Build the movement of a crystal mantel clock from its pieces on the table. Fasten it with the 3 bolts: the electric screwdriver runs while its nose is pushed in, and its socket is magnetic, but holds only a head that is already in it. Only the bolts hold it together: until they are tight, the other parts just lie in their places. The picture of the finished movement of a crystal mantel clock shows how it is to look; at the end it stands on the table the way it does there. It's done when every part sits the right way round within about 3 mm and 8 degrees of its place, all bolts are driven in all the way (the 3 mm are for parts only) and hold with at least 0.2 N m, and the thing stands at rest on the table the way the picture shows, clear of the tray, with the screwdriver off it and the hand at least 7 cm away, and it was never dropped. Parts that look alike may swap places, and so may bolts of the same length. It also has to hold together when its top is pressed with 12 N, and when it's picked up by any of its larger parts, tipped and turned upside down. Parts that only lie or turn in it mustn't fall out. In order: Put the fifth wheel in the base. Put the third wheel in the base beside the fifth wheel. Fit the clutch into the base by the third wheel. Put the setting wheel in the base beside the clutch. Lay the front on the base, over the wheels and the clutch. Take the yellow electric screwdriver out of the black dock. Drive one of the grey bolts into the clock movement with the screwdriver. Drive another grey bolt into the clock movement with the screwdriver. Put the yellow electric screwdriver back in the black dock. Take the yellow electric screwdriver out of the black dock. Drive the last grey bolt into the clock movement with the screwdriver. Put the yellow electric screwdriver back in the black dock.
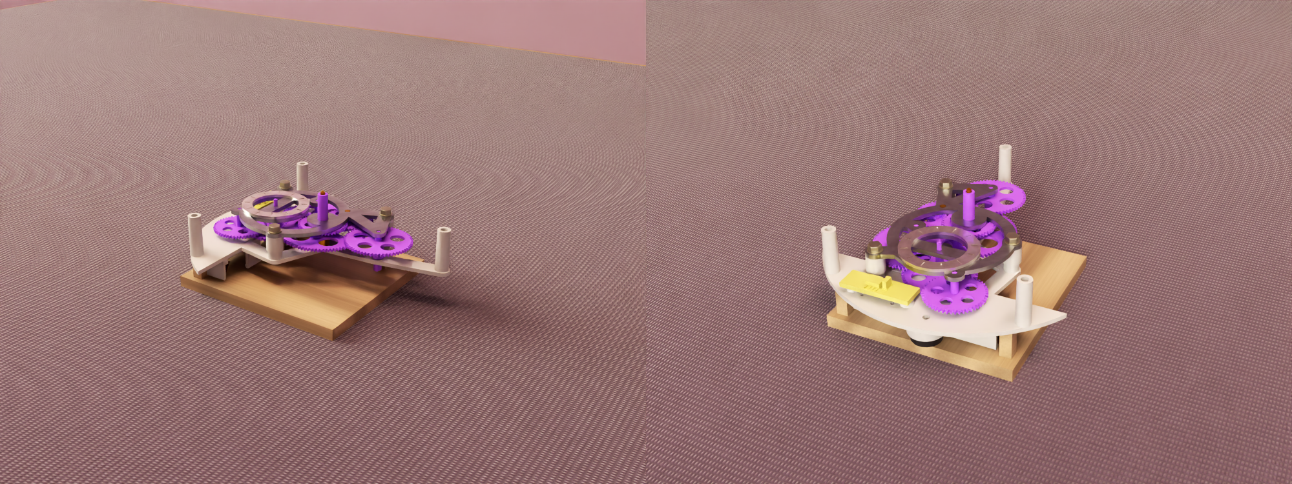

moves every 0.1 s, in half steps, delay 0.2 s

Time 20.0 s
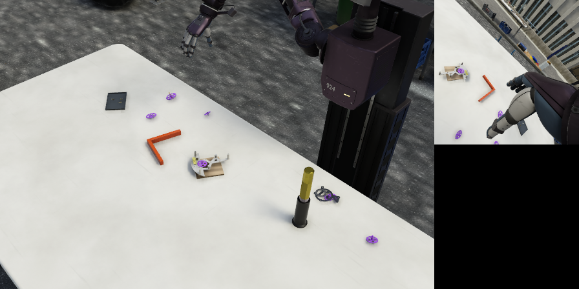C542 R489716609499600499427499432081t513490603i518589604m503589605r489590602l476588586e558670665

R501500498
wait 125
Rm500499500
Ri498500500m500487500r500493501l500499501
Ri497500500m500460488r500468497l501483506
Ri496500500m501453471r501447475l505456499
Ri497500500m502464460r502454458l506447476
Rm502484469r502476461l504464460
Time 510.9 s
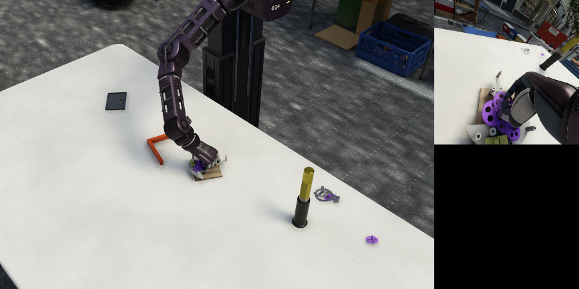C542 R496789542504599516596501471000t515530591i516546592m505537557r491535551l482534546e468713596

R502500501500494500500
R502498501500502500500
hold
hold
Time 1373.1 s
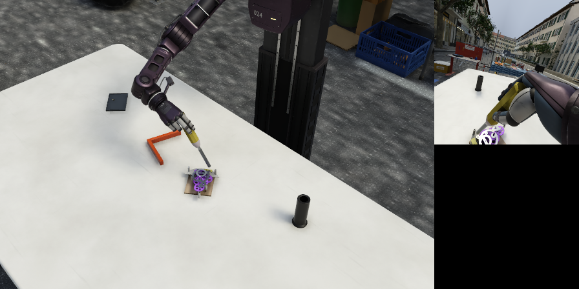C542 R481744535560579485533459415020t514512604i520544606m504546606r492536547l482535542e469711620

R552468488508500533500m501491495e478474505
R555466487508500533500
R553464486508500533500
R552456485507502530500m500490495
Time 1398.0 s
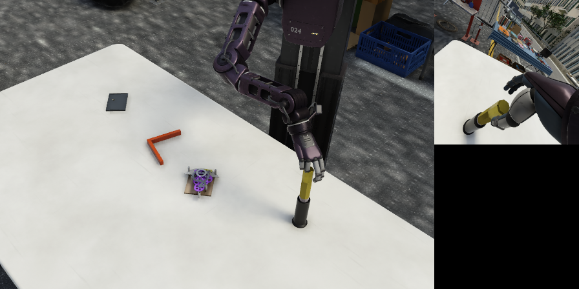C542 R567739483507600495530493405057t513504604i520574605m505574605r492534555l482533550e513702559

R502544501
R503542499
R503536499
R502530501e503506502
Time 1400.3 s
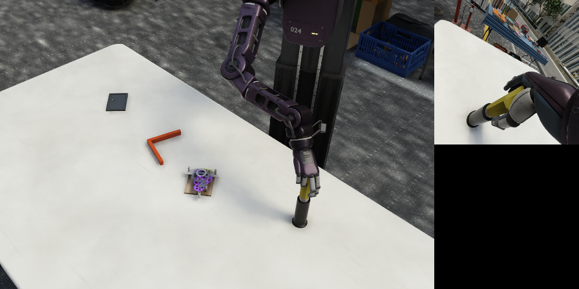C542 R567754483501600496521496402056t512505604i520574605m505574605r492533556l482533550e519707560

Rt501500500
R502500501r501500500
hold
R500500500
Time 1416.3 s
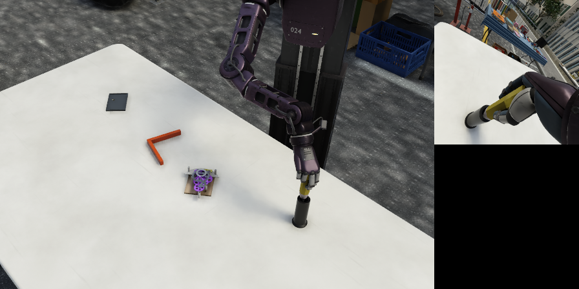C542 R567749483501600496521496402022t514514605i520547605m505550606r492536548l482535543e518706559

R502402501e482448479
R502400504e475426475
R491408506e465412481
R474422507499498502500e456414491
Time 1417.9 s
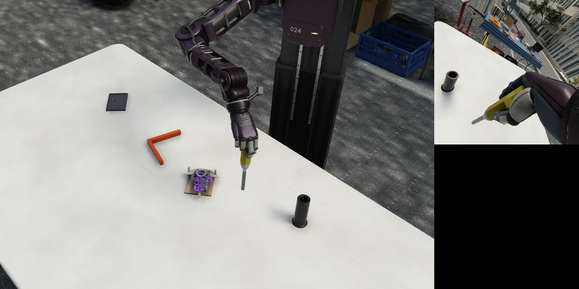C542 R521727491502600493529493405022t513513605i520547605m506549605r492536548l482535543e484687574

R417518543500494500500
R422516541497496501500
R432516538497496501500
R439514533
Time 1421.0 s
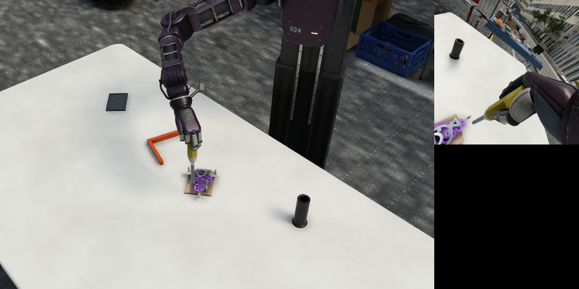C542 R485737509503600491537490407022t513513604i520547605m505549605r492536547l482535543e472689599

hold
hold
hold
Ri500496499
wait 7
B499497497
B497489487
B493477474
B489464460
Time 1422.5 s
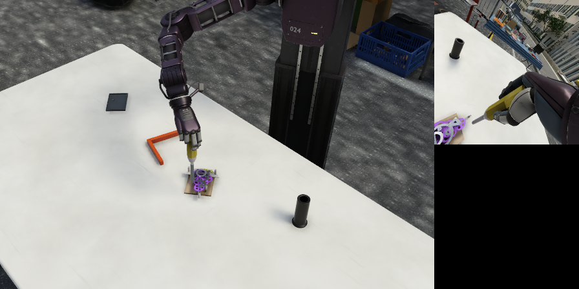C542 R484737509503600491536491407022t513514604i520547605m505549605r492536548l482535543e471689599

B486456451
B485453447
B484453447
B486457451
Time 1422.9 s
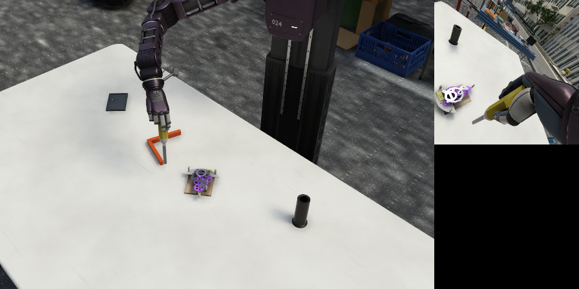C542 R457737535502600491524490403022t513514604i520547605m505549605r492536547l482535543e458689622

B489465461
B493476474
B496488487
B499492490
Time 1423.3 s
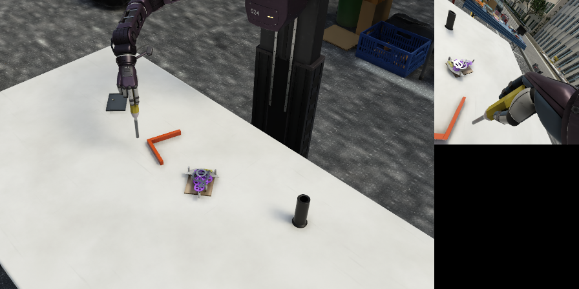C542 R434737565501600490511490401022t513514604i520547605m505549605r492536547l482535543e446689653

B500484482
B500471469
B499460458
B499453450
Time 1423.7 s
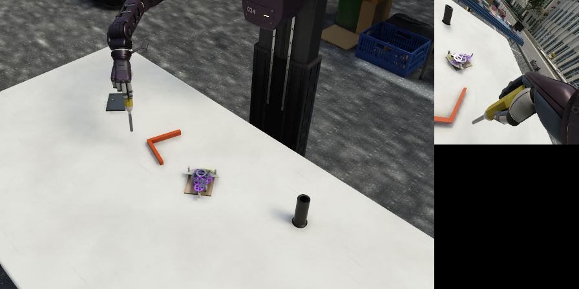C542 R427736574499600491506491401022t513514604i520547605m505549605r492536547l482535543e442689663

B499450447
B499453449
B498458455
B499468465
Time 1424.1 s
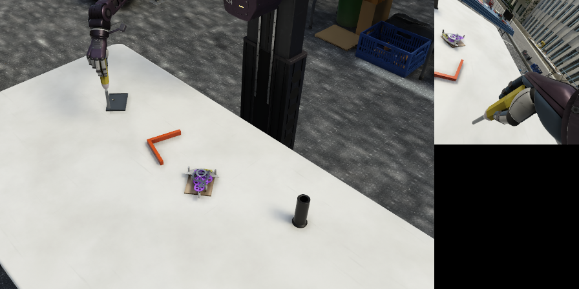C542 R400737611499600490491490401022t513514604i520547605m505549605r492536547l482535543e431689693

B500479478
hold
hold
hold
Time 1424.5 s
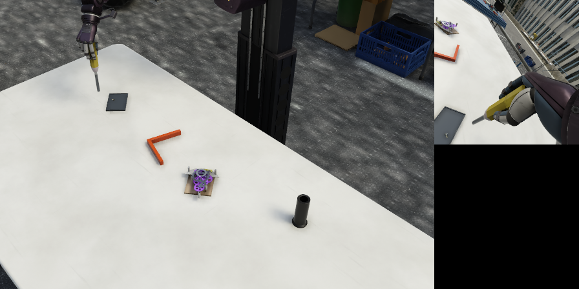C542 R389737634498600490482490402022t513514604i520547605m505549605r492536547l482535543e425689716

hold
R500498507499500502500
hold
hold
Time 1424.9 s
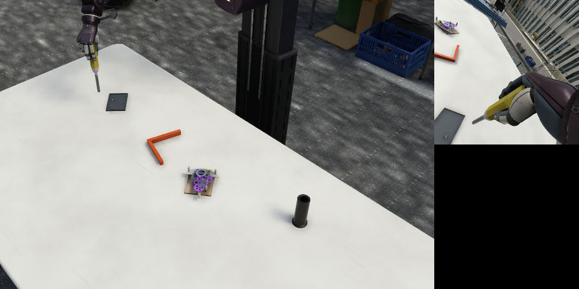C542 R389737632498600491483491402022t513514604i520547605m505549605r492536547l482535543e425689716

R504496498
hold
hold
hold
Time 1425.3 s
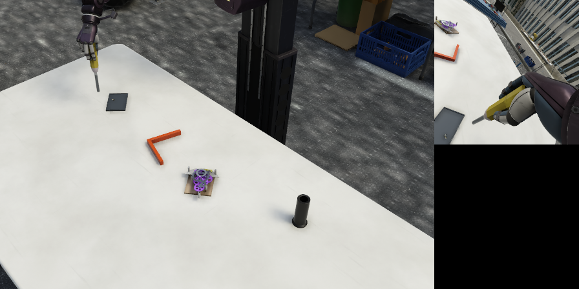C542 R389737632497599490483490402022t513514604i520547605m505549605r492536547l482535543e425689716

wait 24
Rt500511499
hold
hold
Rt500512498m500491496
hold
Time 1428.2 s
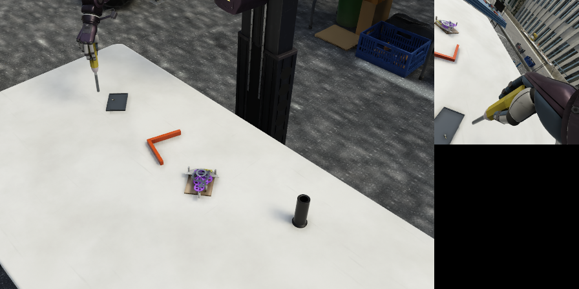C542 R389737632497599490483490402022t513513605i520547605m505549605r492536548l482535543e425689716

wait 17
Rt500511498
hold
hold
hold
hold
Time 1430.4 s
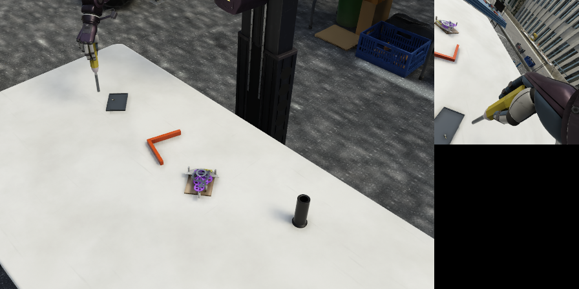C542 R389737632497599490483490402022t514513604i520547605m506549605r492536548l482535543e425689716

hold
R504504498501500498500
R506516494502500497500
R505530492503500495500t501512498
R505536492
R503538495501500498500
R506534499
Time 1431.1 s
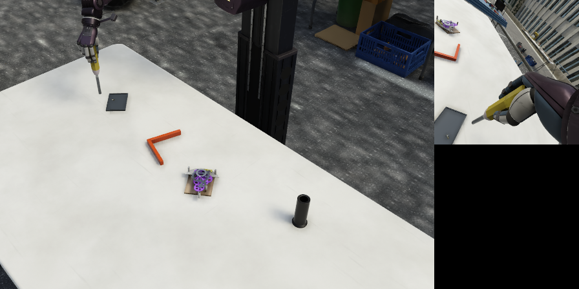C542 R390740631499600492482492402022t514514604i520547605m506549605r492536548l482535543e425691714

R504528500t500512498
R503522502500500500500
R503514502
Ri499497499
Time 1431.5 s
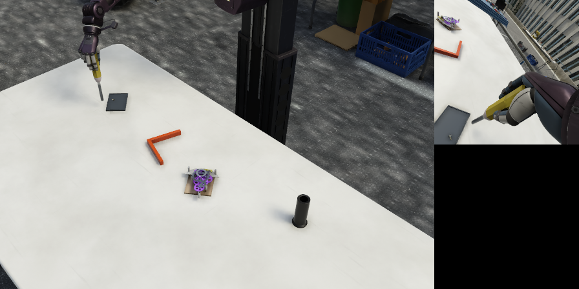C542 R390747631500600492482492402022t514514604i520547605m506549605r492536547l482535543e426694712

hold
Rt499511498
hold
hold
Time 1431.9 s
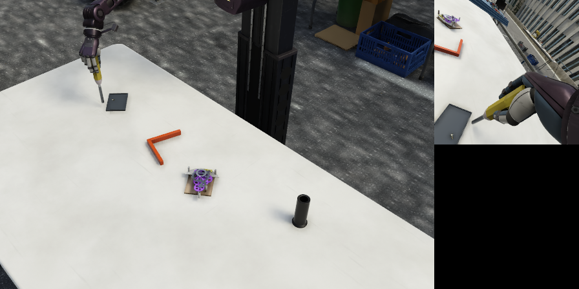C542 R390750631501600492482492402022t514514604i520547605m506549605r492536547l482535543e427695712

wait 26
Rm499491495
hold
hold
hold
hold
hold
Rt499512498
hold
hold
hold
hold
hold
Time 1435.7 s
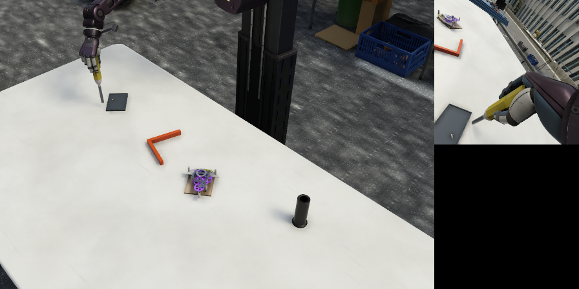C542 R390750631501600492482492402022t514514604i520547605m506549605r492536547l482535543e427695712

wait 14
R504496500
R509496508
R514496518
R521498527499500502500
R523500528
R524500526
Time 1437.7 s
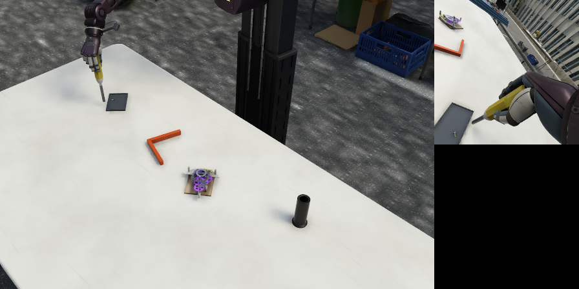C542 R391750634500600492482492402022t514514604i520547605m506549605r492536547l482535543e427695714

R521500523
R516502517
R509506508
R506504501
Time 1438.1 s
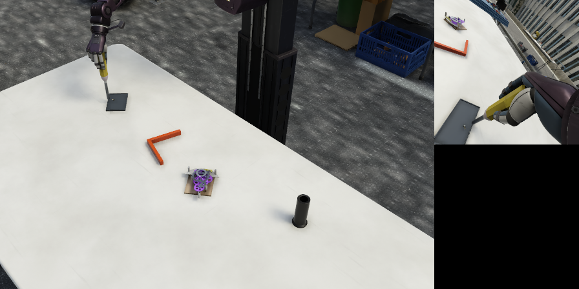C542 R395750639500600491482491402022t514514604i520547605m506549605r492536547l482535543e429694721

hold
hold
hold
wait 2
Rm499491496
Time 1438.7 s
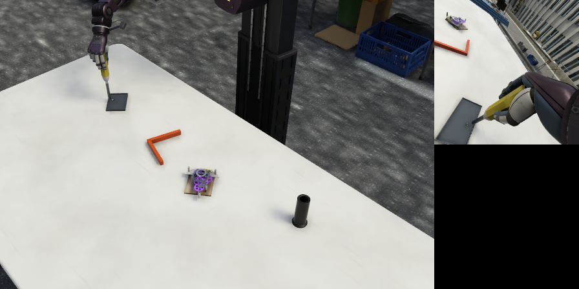C542 R396751639500600491482491402022t514514604i520547605m506549605r492536547l482535543e429695722

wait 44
R504498500
R508498503
R511498505
R514498504
R514498504
R514498504
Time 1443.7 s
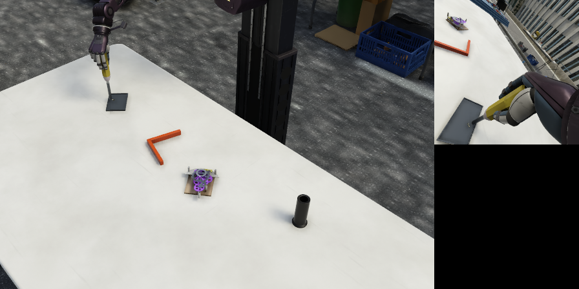C542 R397752640500600491482491402022t514514604i520547605m506549605r492536547l482535543e429695723

R511498505
R510500504
R508500503
R506502501
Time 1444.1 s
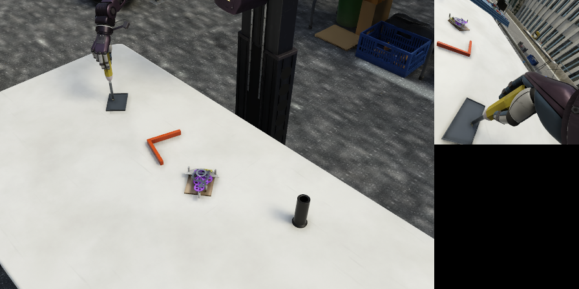C542 R399752641500600491482491402022t514514604i520547605m506549605r492536547l482535543e430694724

hold
R504502500
hold
R504502500
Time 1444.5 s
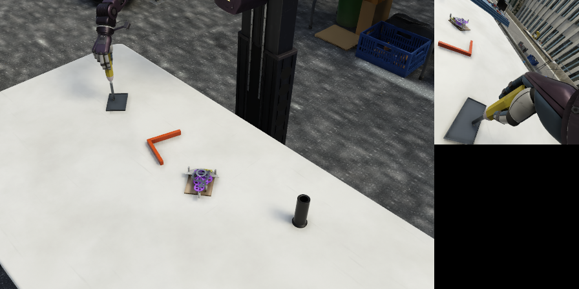C542 R399752641500600491482491402022t514514604i520547605m506549605r492536547l482535543e430695725

hold
R504500498
R502500497
hold
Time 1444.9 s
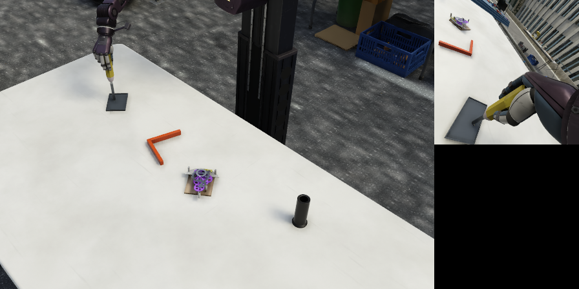C542 R400753641500600491482491402022t514514604i520547605m506549605r492536547l482535543e430695725

R503496499
hold
hold
hold
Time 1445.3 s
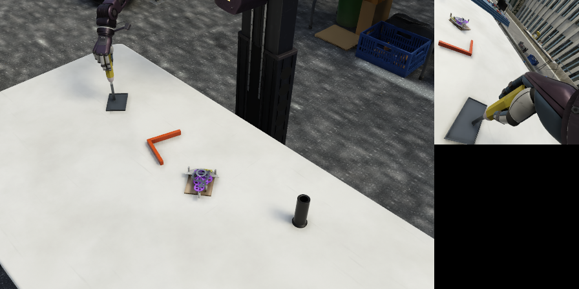C542 R400753641500600491482492402022t514514604i520547605m506549605r492536547l482535543e430695725

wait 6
R503498499
hold
hold
R506498499
hold
R503498502
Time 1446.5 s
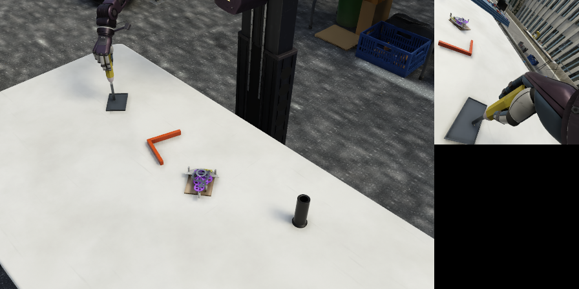C542 R400753641500600491482491402022t514514604i520547605m506549605r492536547l482535543e430695725

R500498504
R497498501
R499498497
R501498494
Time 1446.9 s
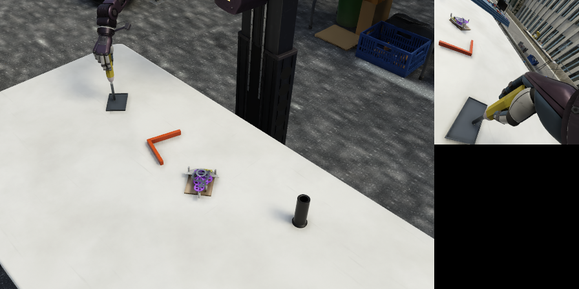C542 R400754641500600491482491402022t514514604i520547605m506549605r492536547l482535543e431695725

R505498496501500503500
hold
R503496502
hold
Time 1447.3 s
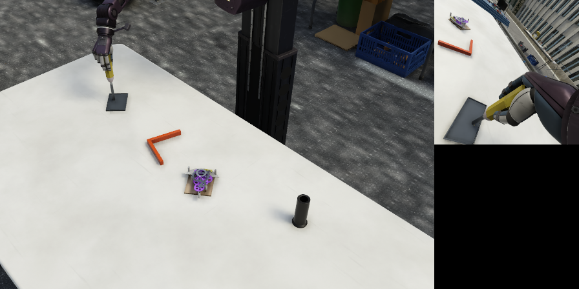C542 R399754641499600492483492402022t514514604i520547605m506549605r492536547l482535543e430695724

R502498501
hold
hold
hold
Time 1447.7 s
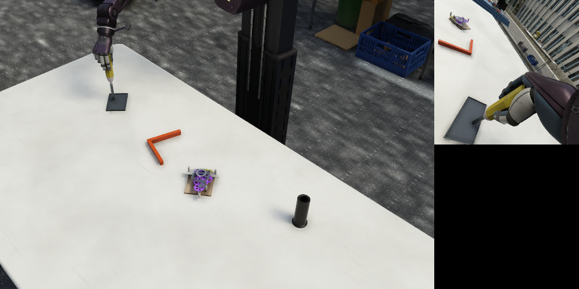C542 R399753641499600491482491402022t514514604i520547605m506549605r492536547l482535543e430695725

hold
Re516534501
hold
R503498499500500500500
R507498500
R513498501
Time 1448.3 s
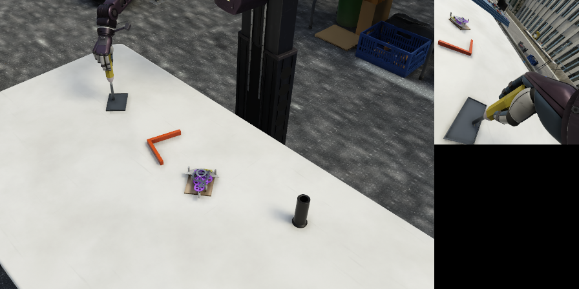C542 R400754641499600491482491402022t514514604i520547605m506549605r492536547l482535543e432699725

R522498502
R528496504
R528496504
R524496503
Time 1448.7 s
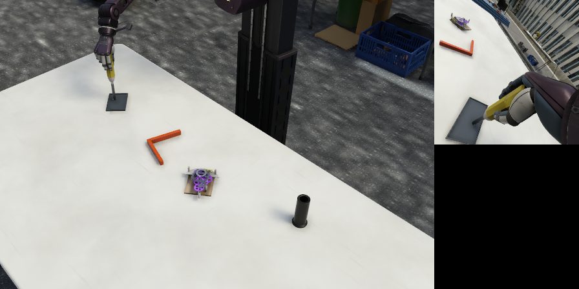C542 R401754641499600491483491402022t514514604i520547605m506549605r492536547l482535543e433699726

R519498500
hold
hold
hold
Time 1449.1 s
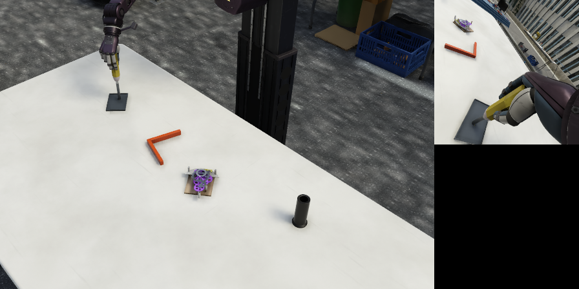C542 R406753642499600491483491402022t514514604i520547605m506549605r492536547l482535543e434699728

hold
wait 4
R503496499
R501488498
R499476497
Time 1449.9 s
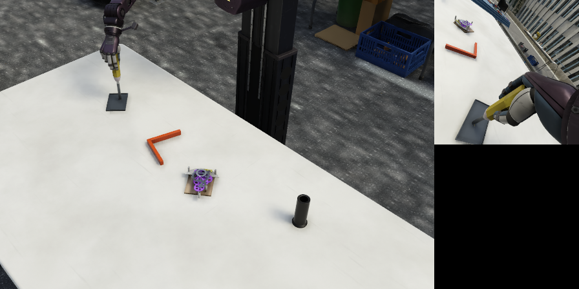C542 R406753642499600491483491402022t514514604i520547605m506549605r492536547l482535543e434699728

R487476490
R470482479
R460490470
R456494465
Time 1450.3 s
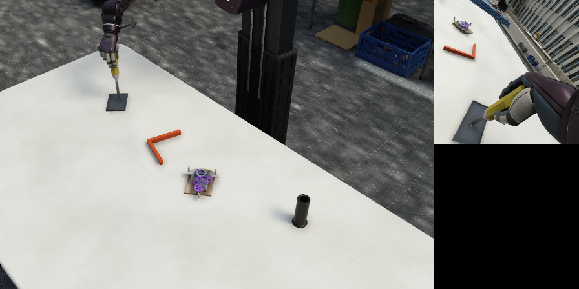C542 R404750641499600491483491402022t514514604i520547605m506549605r492536547l482535543e433698728

R459494467500500500500
R464492471
R470494477
R475494480
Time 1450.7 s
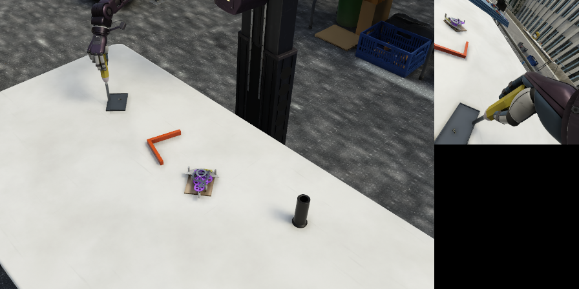C542 R395750635500600491483491402022t514514604i520547605m506549605r492536547l482535543e430700719

R482498487
R489500491
R496502495
hold
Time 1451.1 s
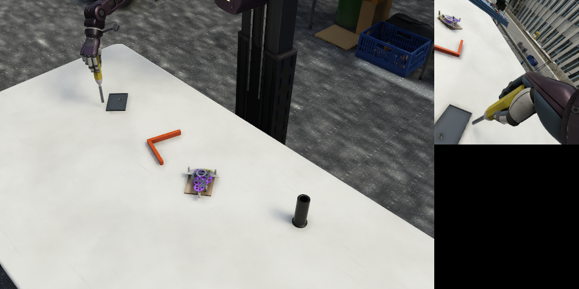C542 R390749631500600491483491402022t514514604i520547605m506549605r492536547l482535543e429700713

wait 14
Ri499496499
hold
Rt500511499
hold
hold
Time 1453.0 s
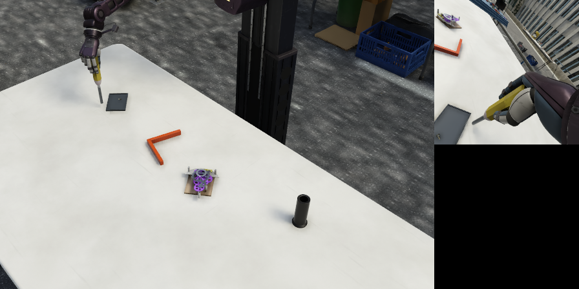C542 R390750631500600491483491402022t514513604i520546605m506549605r492536547l482535543e429700711

Rt500512498m499492496
hold
hold
hold
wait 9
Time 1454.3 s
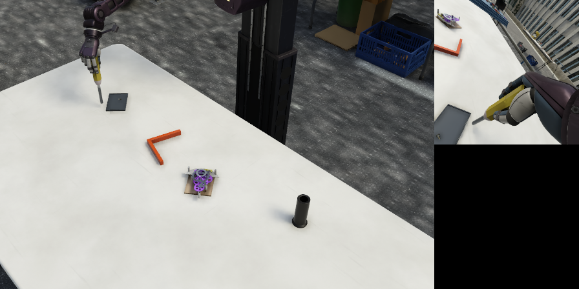C542 R390750631500600491483491402022t514514604i520546605m506549605r492536547l482535543e429700711

hold
hold
hold
hold
hold
hold
hold
hold
Rt499511498
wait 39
Ri499496498
hold
Rt499512498
hold
hold
hold
hold
hold
Ri499497499
hold
hold
hold
hold
R506496501
R515498510
R527500517
R540500523498500499500
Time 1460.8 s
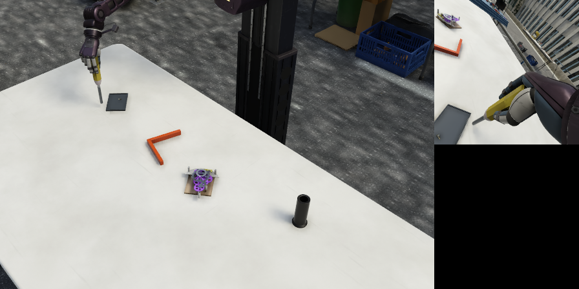C542 R390750631500600491483491402022t513514604i520547605m506549605r492536547l482535543e429700712

R545500526
R544500525
R540500523
R536498518
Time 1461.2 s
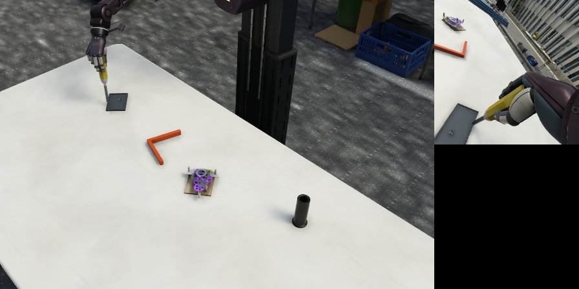C542 R396751635500600490483490402022t513514604i520547605m506549605r492536547l482535543e431700719

R530500516
R521502511
R513506506
hold
